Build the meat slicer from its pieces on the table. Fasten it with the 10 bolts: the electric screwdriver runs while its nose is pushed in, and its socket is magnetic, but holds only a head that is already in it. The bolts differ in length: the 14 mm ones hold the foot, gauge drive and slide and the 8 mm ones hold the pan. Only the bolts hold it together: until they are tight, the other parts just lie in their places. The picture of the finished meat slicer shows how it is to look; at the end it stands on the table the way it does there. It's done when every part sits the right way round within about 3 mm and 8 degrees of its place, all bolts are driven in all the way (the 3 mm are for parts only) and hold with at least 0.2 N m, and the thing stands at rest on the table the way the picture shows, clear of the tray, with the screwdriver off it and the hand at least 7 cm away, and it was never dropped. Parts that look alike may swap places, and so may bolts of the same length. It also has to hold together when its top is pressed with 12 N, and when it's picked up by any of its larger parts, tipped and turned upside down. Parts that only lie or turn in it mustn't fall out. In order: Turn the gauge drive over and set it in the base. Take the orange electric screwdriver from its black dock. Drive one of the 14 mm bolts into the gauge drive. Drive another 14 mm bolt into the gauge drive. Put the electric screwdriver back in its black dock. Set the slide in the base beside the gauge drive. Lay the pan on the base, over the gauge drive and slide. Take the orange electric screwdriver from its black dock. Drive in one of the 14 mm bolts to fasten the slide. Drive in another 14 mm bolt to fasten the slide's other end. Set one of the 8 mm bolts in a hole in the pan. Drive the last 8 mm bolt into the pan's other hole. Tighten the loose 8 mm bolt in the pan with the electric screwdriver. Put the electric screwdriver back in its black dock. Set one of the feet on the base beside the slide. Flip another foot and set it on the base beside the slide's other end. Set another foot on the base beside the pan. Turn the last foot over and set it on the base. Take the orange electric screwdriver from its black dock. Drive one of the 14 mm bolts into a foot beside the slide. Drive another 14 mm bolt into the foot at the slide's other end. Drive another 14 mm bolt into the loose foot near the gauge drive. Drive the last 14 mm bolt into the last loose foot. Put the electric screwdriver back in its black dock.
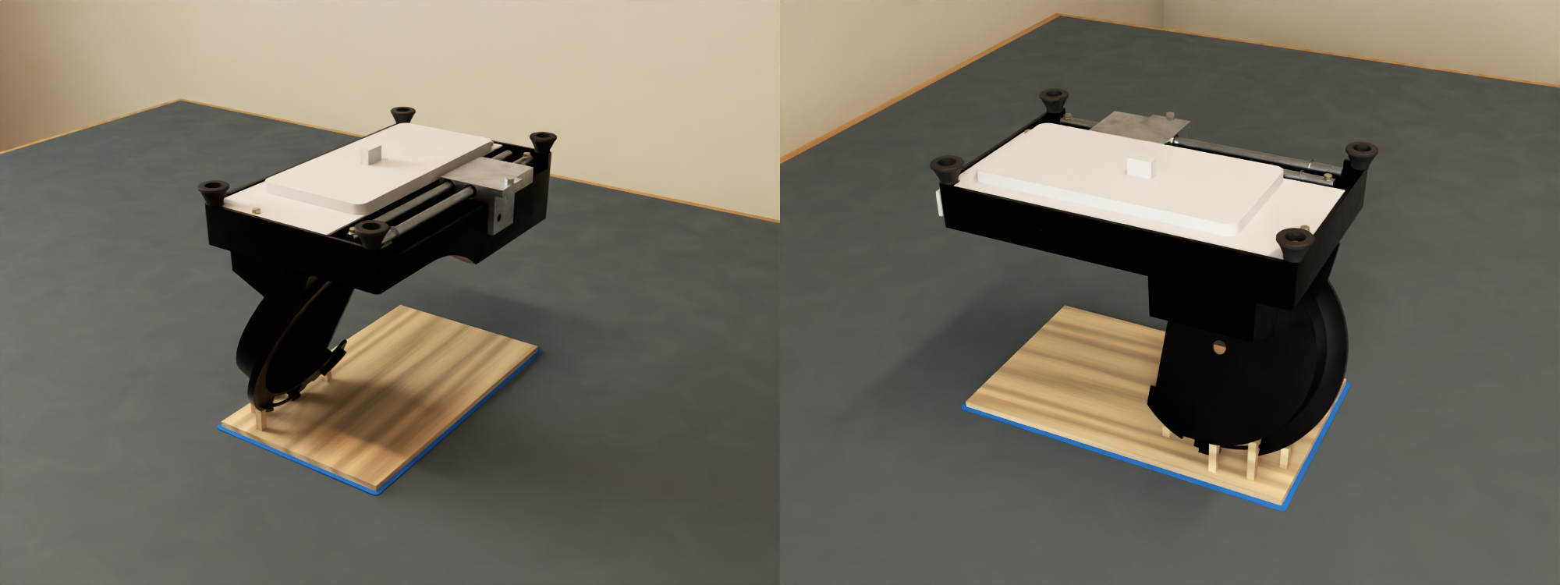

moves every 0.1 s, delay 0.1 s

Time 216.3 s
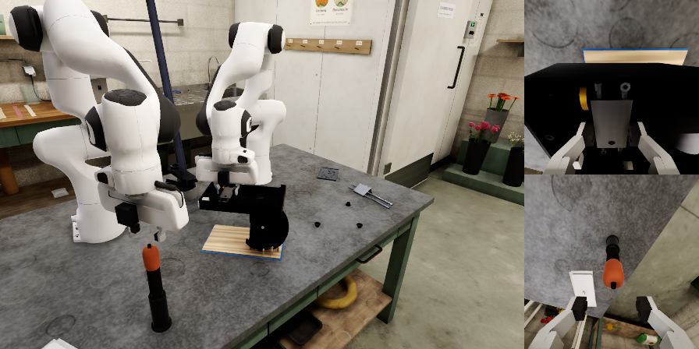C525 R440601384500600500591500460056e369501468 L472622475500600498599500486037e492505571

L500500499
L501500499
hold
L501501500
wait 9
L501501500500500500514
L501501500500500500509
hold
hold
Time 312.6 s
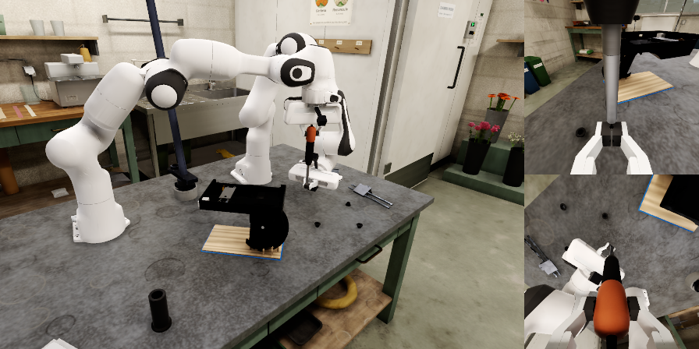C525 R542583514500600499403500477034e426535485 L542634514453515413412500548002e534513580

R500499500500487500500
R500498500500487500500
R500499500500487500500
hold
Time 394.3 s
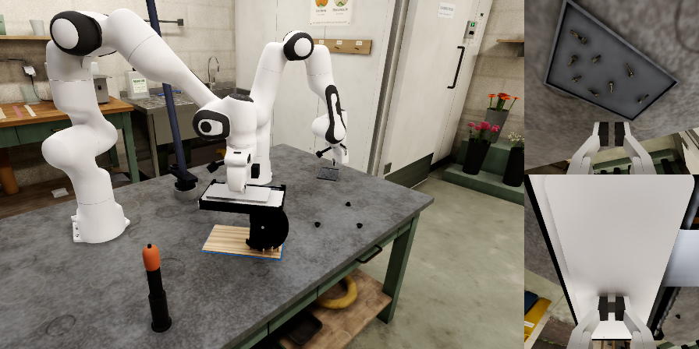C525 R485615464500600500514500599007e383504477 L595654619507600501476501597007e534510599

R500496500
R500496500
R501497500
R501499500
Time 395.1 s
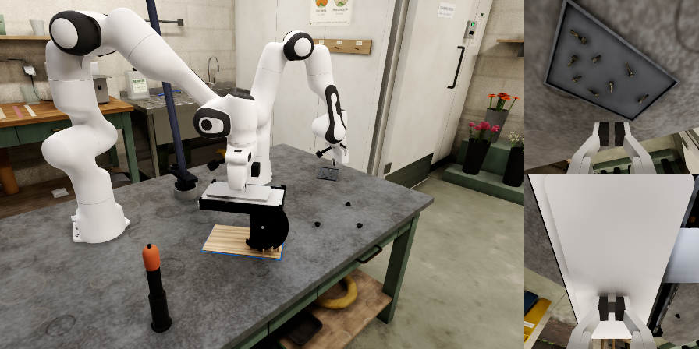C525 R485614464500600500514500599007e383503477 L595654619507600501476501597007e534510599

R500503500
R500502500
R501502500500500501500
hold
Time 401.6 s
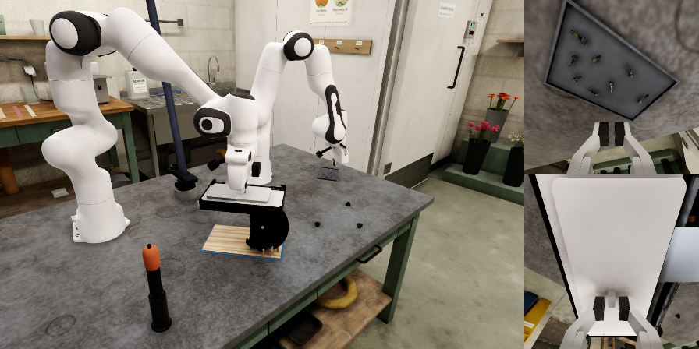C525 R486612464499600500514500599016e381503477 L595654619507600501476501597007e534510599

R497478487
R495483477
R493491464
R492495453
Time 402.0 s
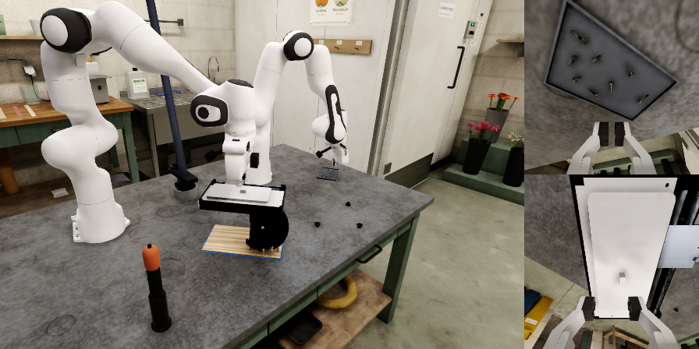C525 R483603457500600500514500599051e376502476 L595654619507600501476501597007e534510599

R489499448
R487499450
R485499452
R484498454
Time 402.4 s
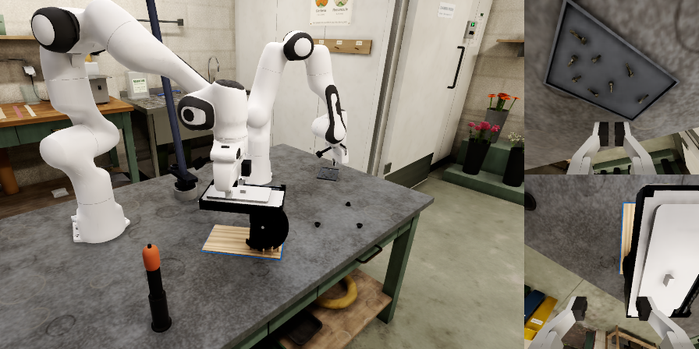C525 R478603436500600501514499599056e375502473 L595654619507600501476501597007e534510599

R483498455499501500500
R481499456
R478499455
R475498454
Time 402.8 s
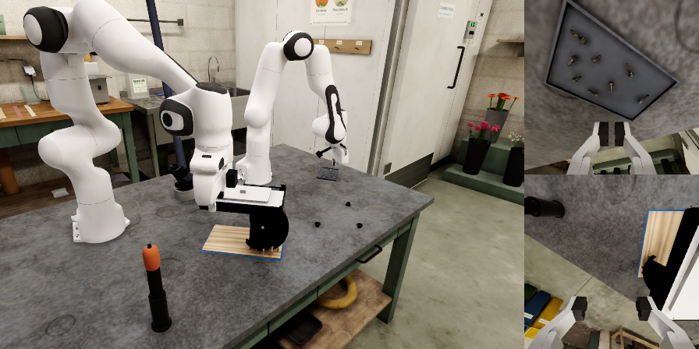C525 R469602418500600500514500599056e373502471 L595654619507600501476501597007e534510599

R473498455
R471500457
R470500459
R470499462
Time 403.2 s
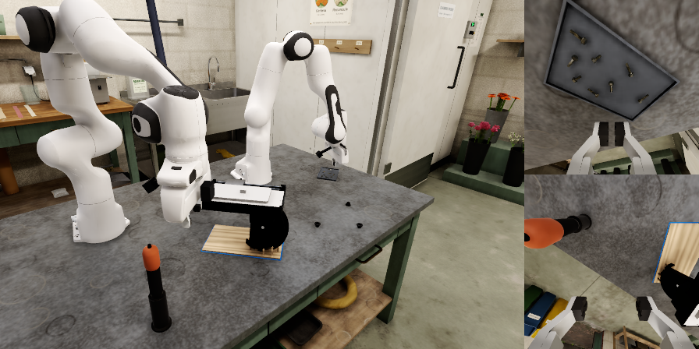C525 R456601399500600500514500599056e371502468 L595654619507600501476501597007e534510599

R470498464
R470498467
R476499475
R485500484
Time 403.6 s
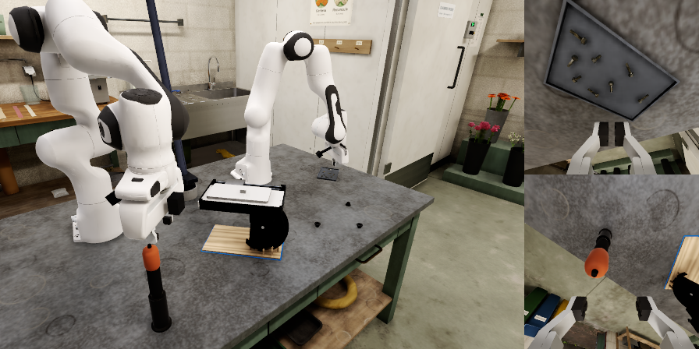C525 R443601385500600500514500599056e369502467 L595654619507600501476501597007e534510599

R493501493
hold
R500500500
hold
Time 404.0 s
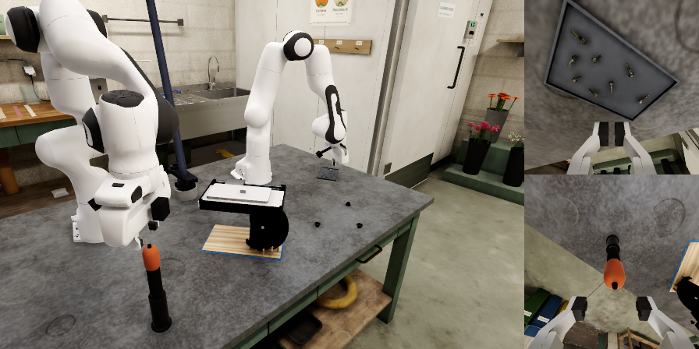C525 R440601383500600500515500599056e369502466 L595654619507600501476501597007e534510599

hold
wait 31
R500505501 L498503499
R500512502 L495507498500499502500
R500522503 L491513498499499504500
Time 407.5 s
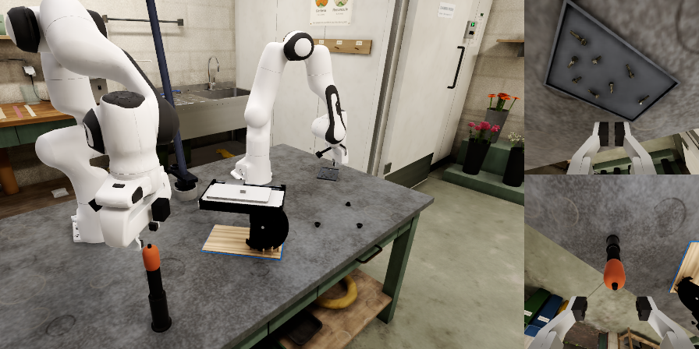C525 R440603383500600500515500599056e369502466 L594655619506600501476500597007e535511599

R500528502 L488518498499499504500
R500528501 L489518497499499503500
R500522500 L494514497499499502500
R500514500 L499508499
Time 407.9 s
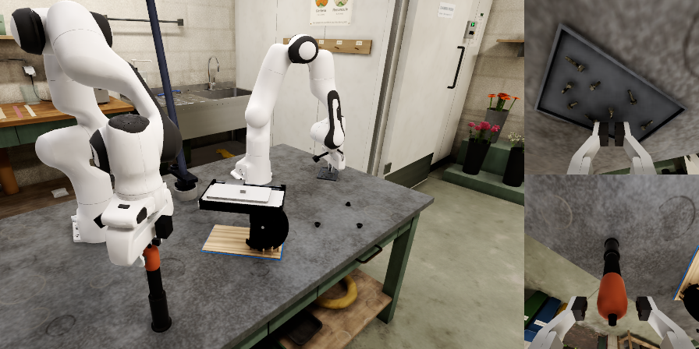C525 R440614384499600500514500599056e374503463 L590662618501600500474500597007e541514600

R500508501500501500460 L499506500
R500504500500501500460 L500503500
R500501500500500500460 L500502499
R499500500500500500460 L501501500
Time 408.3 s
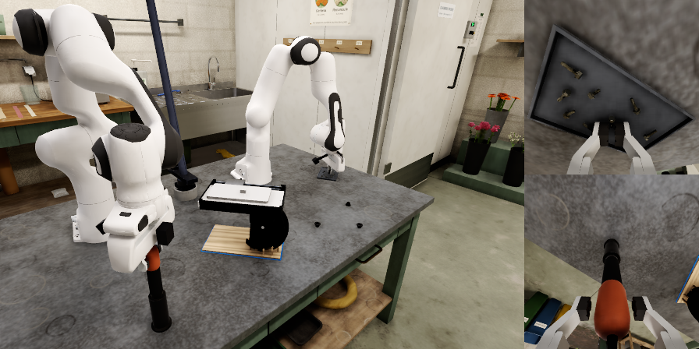C525 R440616384499600500515500599034e375504462 L590664618501600500474501597007e542515600

R500500500500500500490
R500500500500500500490 L500500500
R500500500500500500490
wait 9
L500500500500500500493
hold
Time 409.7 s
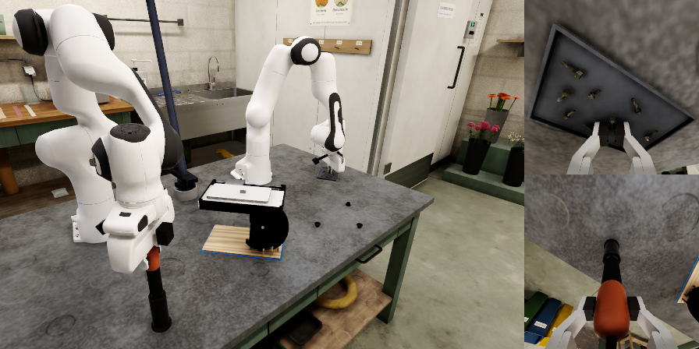C525 R440616384500600500515500599034e375504462 L590664618501600500474501597007e542516600

hold
hold
hold
hold
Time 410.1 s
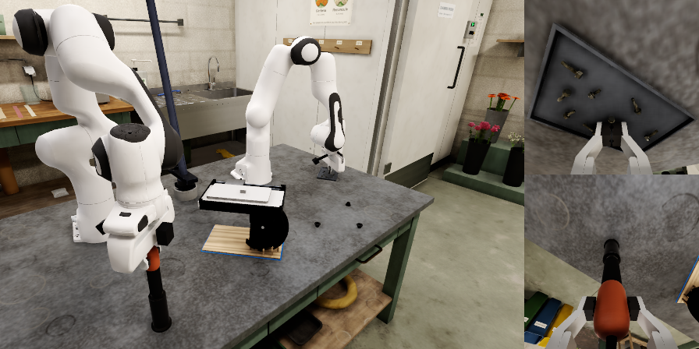C525 R440616384500600500515500599034e375504462 L590664618501600500474501597002e542516600

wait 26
R500499500 L500499500
R499496500 L500496500
R499491500 L500492499
R499482500 L499486496499499501500
R499472500 L497482490497498504500
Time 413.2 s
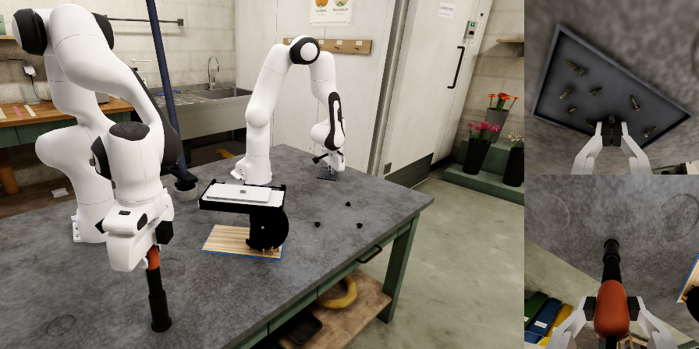C525 R440614384499600500515500599034e373503463 L590662617501600499474501597002e539513599

R500462500 L492482479494496507500
R501457501500499500500 L487485468491494511500
R504453504500497500500 L483487459488492514500
R508453509500494500500 L481488454486491516500
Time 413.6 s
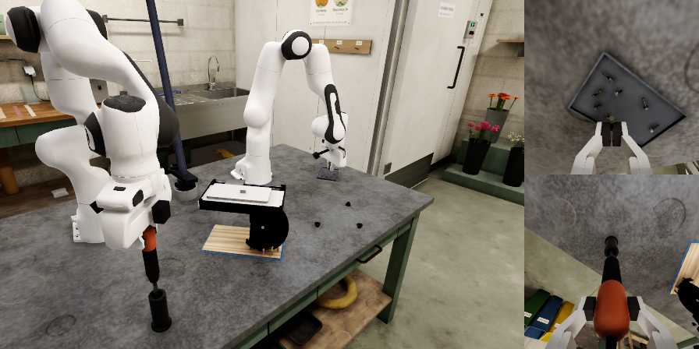C525 R440599384500600500514500599034e366501468 L585655607489599490466506594002e530508597

R515457517500488500500 L481489451485491516500
R520464524500482500500 L482489450485491517500
R524468530500476500500e490499505 L481489450485491517500
R524471533500474500500 L480489450485491517500
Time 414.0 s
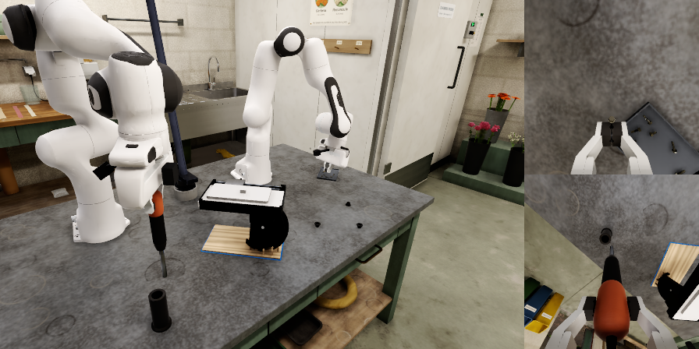C525 R446582392500600500494500600034e361500472 L576650587469590469451513586002e526506595

R525475535500473500500 L479488448485490517500
R524479536500474500500 L479488448484490517500
R525480538500474500500 L480489448484490516500
R526480540500474500500 L482491449485490516500
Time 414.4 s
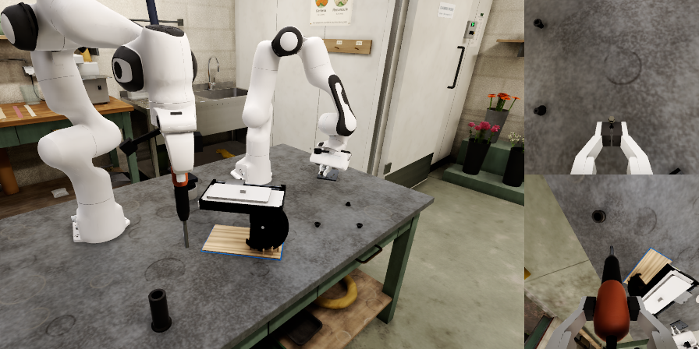C525 R457572406499600500455500589034e360500474 L566645566455572447436515575002e527507593

R529481542500474500500 L482491449485491516500
R530483543500474500500 L482490449485490516500
R530486541500475500500 L482489450485490516500
R530487539500476500500 L482488451485490516500e516509496
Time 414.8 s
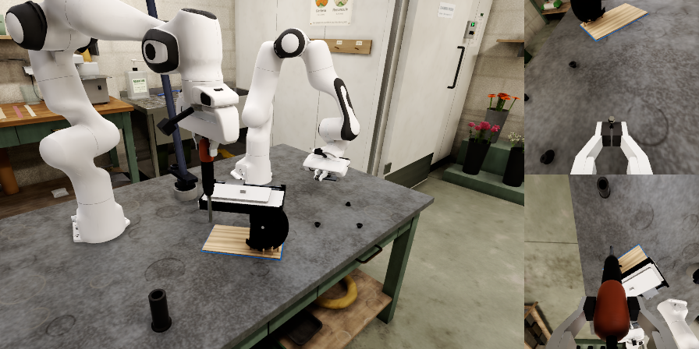C525 R470565423499600499424500565034e363500475 L557641545449549429423511563002e531509589

R531489539501477500500 L483488452485490516500
R531491540501478500500 L484489455486490515500
R530493540500480500500 L485490460489493511500
R530493540500480499500 L486491466493495508500
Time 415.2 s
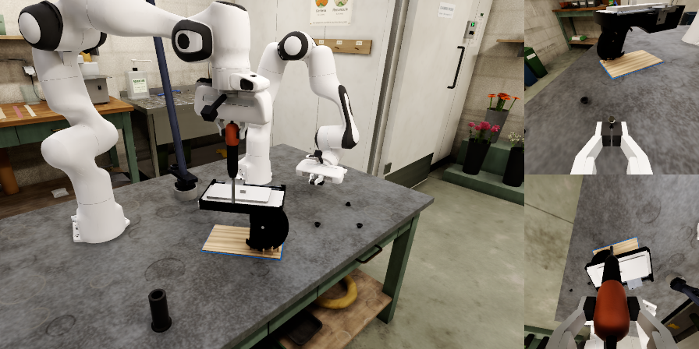C525 R484561439499600500407499536034e371501475 L549637526451523416414503551002e536512586

R529494542500481499500 L488493471496497504500
R529497542500482500500 L490496477
R530499543500483500500 L493498485
R530501542500485500500 L495499492
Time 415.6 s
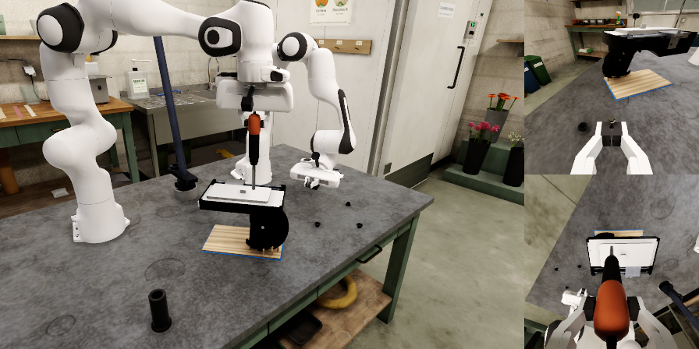C525 R497559456499600499400499509034e381503477 L543634515453516413412501548002e535512583

R530501542500487499500 L497500496
R530502542500488499500
R529504543501488499500
R528507543500489500500
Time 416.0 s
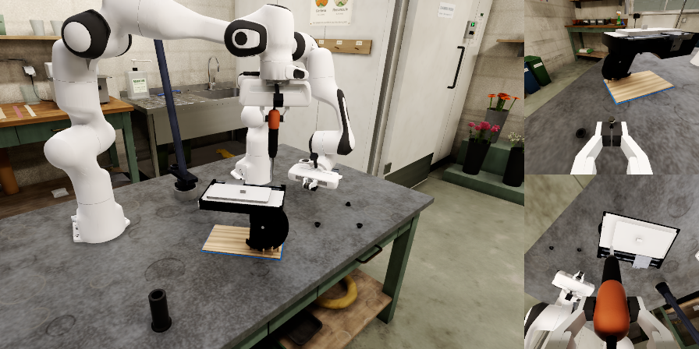C525 R511560474500600499401500489034e392507478 L542634514453516413412501548002e534512582

R527510542500491500500
R527513540500492500500
R529514539501492499500
R530515539501493499500
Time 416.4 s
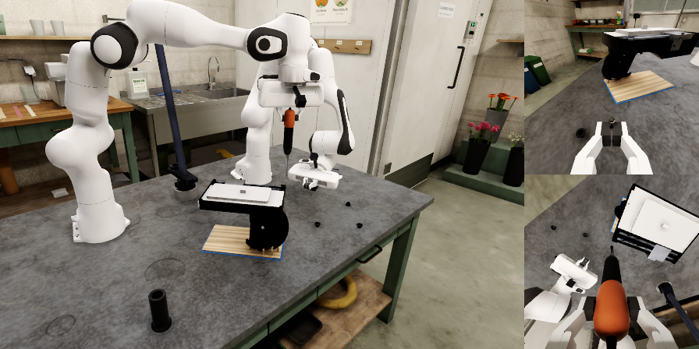C525 R523565490499600499403499476034e406515481 L542634514453516413412501548002e534512582

R528516538500494500500
R526517536500495500500e530529517
R525518535500495499500
R522517532500496499500
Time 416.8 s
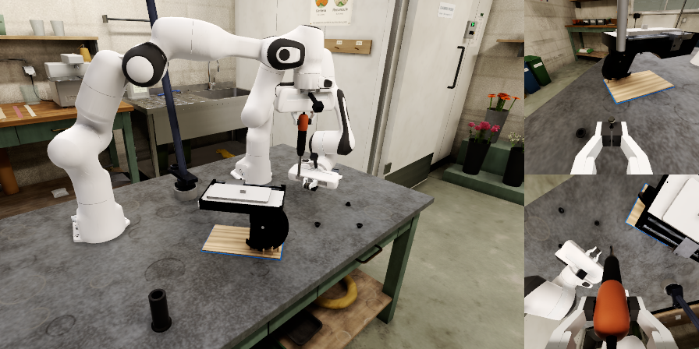C525 R536572506499600500406499467034e420528487 L542634514453516413412501548002e534512582

R515512523500497500500
R508506513
R503501505
hold
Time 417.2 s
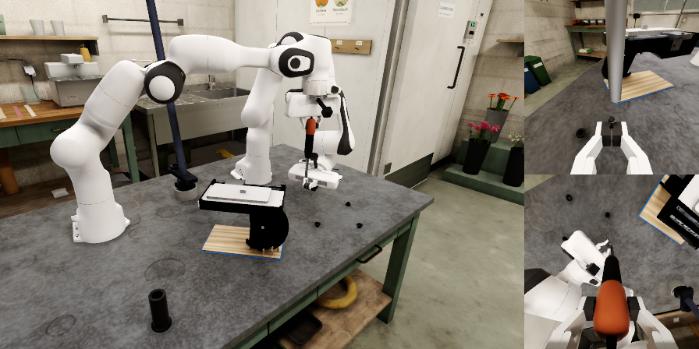C525 R542576514500600500407499464034e425536490 L542634514453516413412501548002e534512582

hold
R500498500
hold
hold
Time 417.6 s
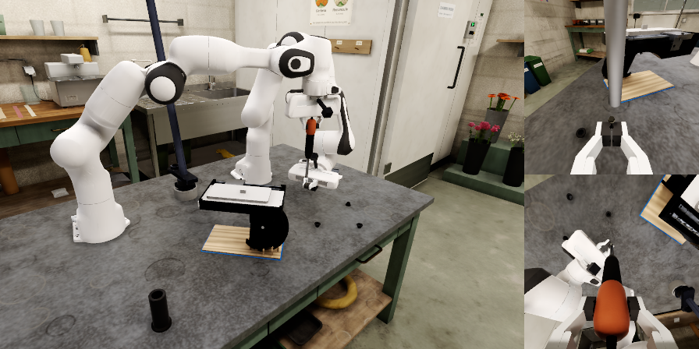C525 R542576514500600500407500464034e425535490 L542634514453516413412501548002e534512582

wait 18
R500500500
R500503499
R501507499
R501511499
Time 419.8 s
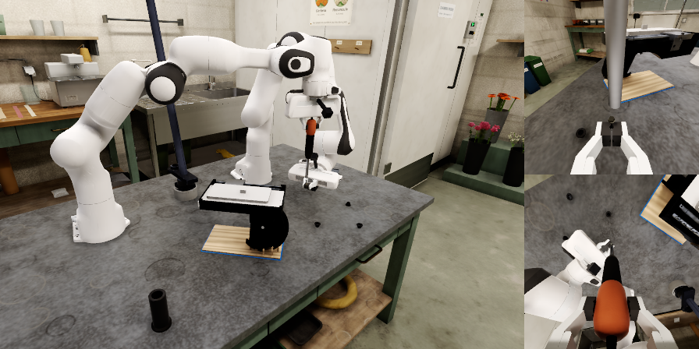C525 R542578514499600500407499464034e425535490 L542634514453516413412501548002e534512582

R501513499
R500509499
R500504500 L500499500
R500501501
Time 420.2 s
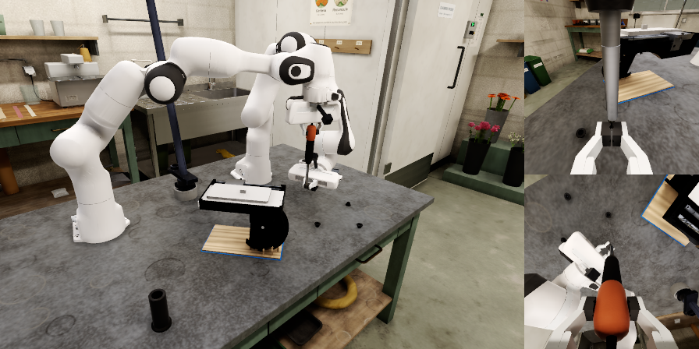C525 R542582513499600500407499464034e425535490 L542634514453516413412501548002e534512582

R500501500
R501502499
hold
R500501500
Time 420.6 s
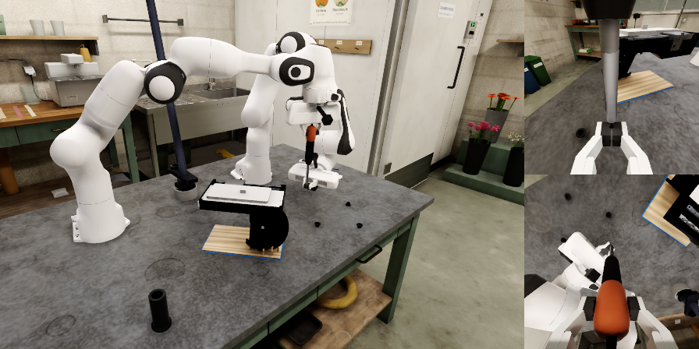C525 R542583513499600500407500464034e425535490 L542634514453516413412501548002e534512582

R499501501
R498501501
R499501499
hold
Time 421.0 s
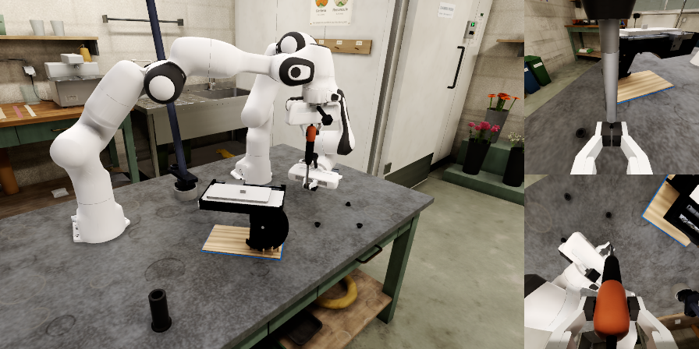C525 R542583513500600500407500464034e425534490 L542634514453516413412501548002e534512582

R500501498
R501501499
R501501500
hold
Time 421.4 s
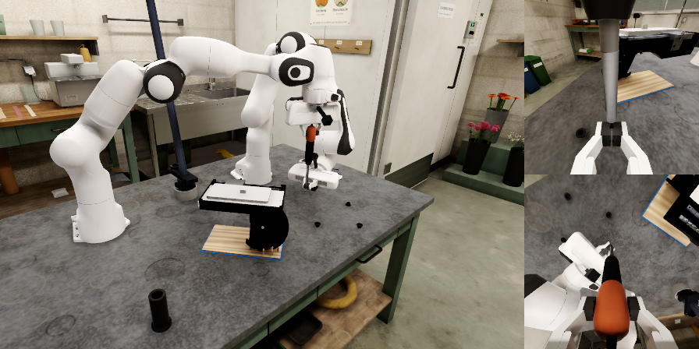C525 R542583513500600500407500464034e425535489 L542634513453516413412501548002e534512582

R500501501
hold
hold
hold
hold
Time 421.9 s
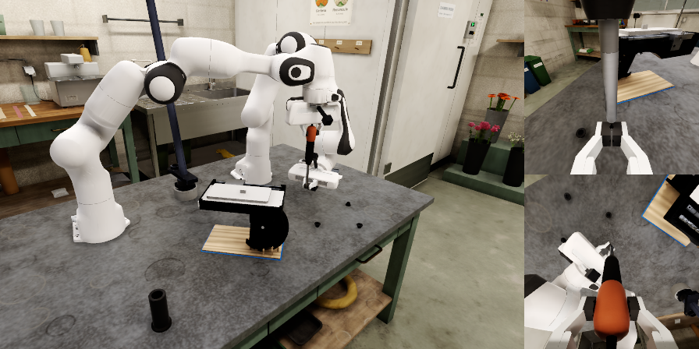C525 R542583513500600500407500464034e425535490 L542634514453516413412501548002e534512582

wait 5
R499501500500503500500
R499500500500508500500
R500499500500512500500
R500500501500513500500
R500500501500513500500
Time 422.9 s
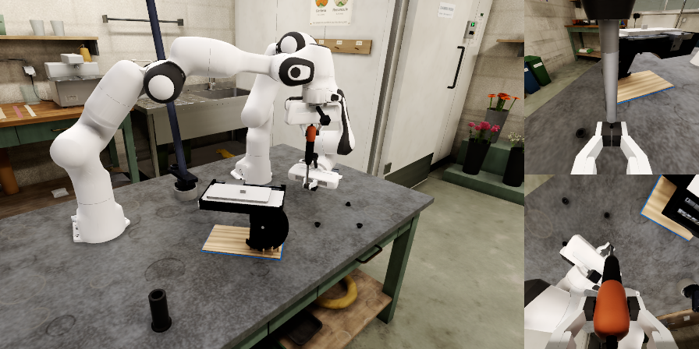C525 R542582513500600500403500476034e425535490 L542634514453516413412501548001e534512582

R500500501500513500500
R500500500500513500500
R500500500500514500500
R500500500500513500500
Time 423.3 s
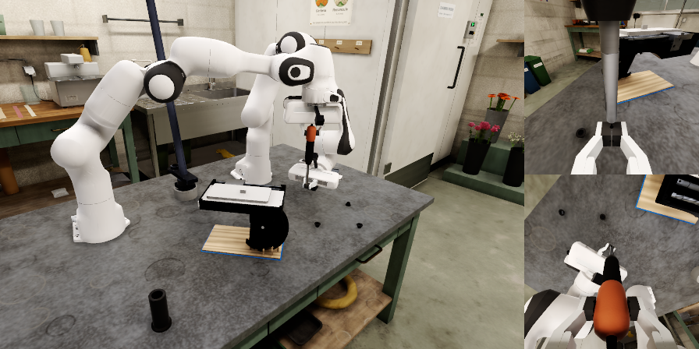C525 R542583513500600500400500496034e425535491 L542634514453516413412501548001e534512582

R499499500500513500500
R499499500500513500500
R500499499500513500500
R500499499500513500500
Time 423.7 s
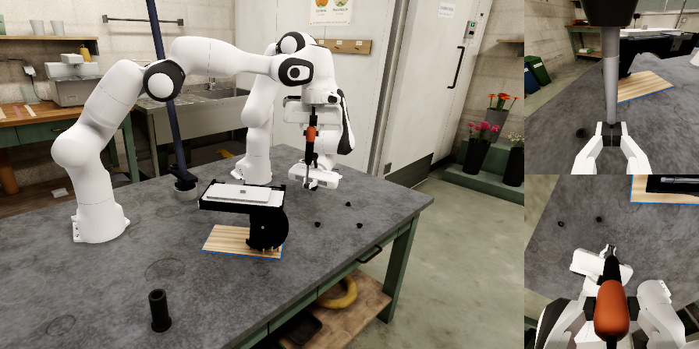C525 R542583514500600500401500516034e424534491 L542634514453516413412501548001e534512582

R500499500500514500500
R500499501500514500500
R500499500500513500500
R500499500500513500500
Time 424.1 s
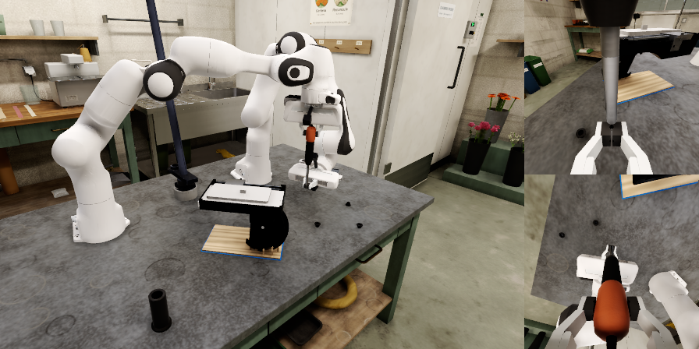C525 R542583514500600500407500536034e424534491 L542634514453516413412501548002e534512582

R500500500500513500500
R500500500500513500500
R500499500500513500500
R499499500500513500500
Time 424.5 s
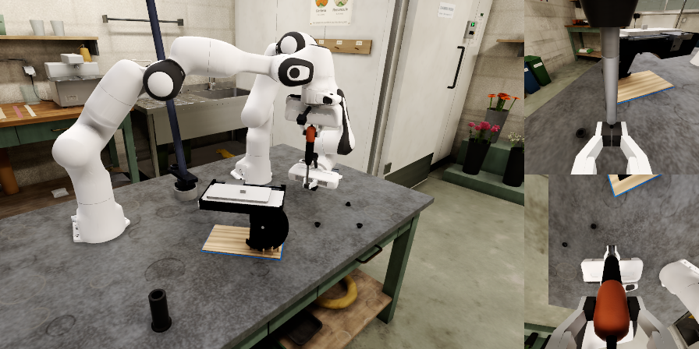C525 R542583514499600500416500554034e424534492 L542634514453516413412501548001e534512582

R499499500500513500500
R499499499500513500500
R500499499500513500500
R500500500499508501500
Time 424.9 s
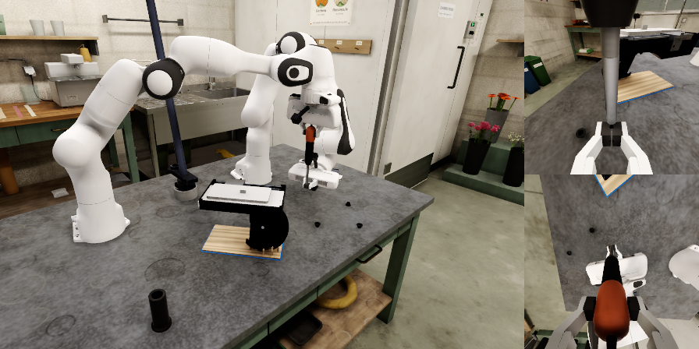C525 R542583513500600500428500570034e424533492 L542634514453516413412501548002e534512582

R500500500499499501500
R500500500499493500500
R500500500500492500500
R500500500500494500500
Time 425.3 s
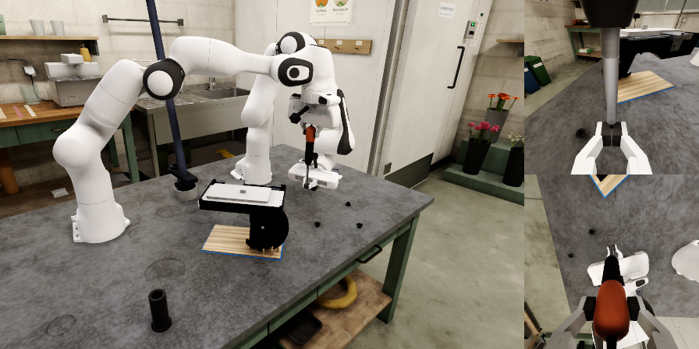C525 R542583514499600500427500568034e424534492 L542634514453516413412501548002e534512582

hold
R500499500
R500498500
hold
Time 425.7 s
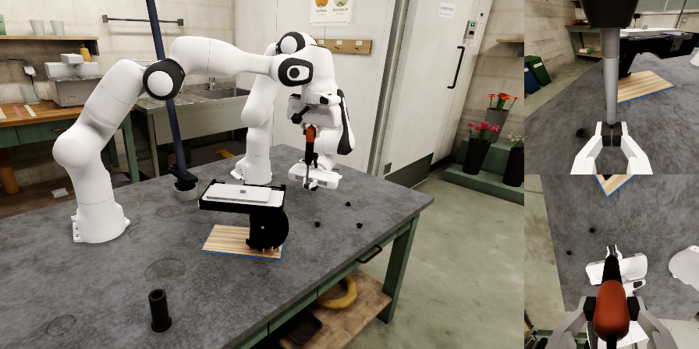C525 R542583514499600500424500565034e424534492 L542634514453516413412501548002e534512582

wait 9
R500500499
R500502499
hold
L500500500500500500515
L500500500500500500508
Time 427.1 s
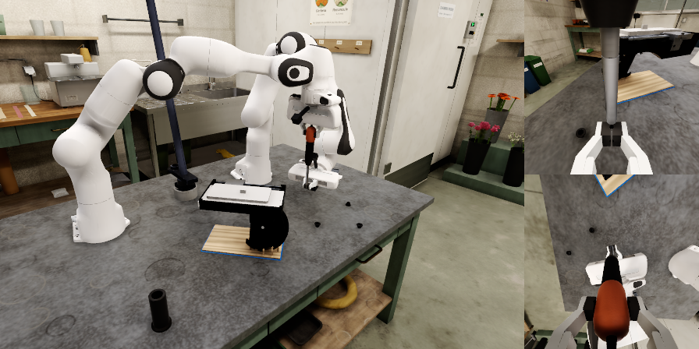C525 R542583513499600500424500565034e424534492 L542634514453516413412500548002e534512582

R500501500
hold
hold
R500497500 L500500500500500500497
